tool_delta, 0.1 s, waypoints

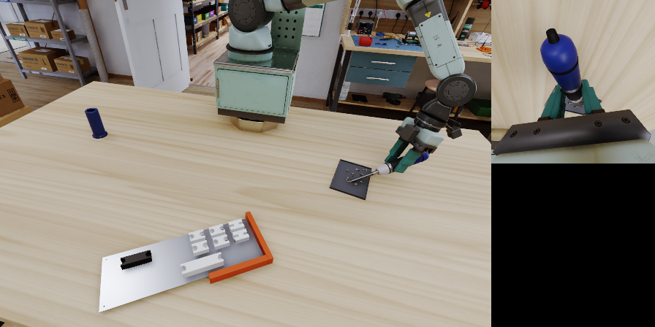R 437 433 574, -28 96 -6, 21 0 -98, 32. Camera 1247, 2 61 79, 100 -3 0

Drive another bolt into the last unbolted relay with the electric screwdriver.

R492502502500502501468
